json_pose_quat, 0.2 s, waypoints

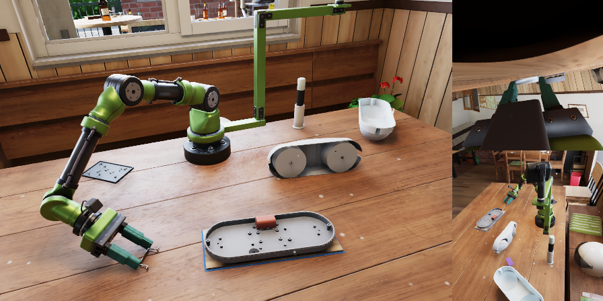R 423 -264 20, 46 73 -50, -84 54 0, 47. Camera 967 -203 556, -84 24 -49, 30 95 -5
{"arm": {"position": [0.423, -0.264, 0.020], "rotation": [0.439, -0.415, 0.759, 0.243], "gripper": 0.047}}

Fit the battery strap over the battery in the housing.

{"arm": {"position": [0.429, -0.245, 0.060], "rotation": [0.398, -0.400, 0.792, 0.235], "gripper": 0.044}}
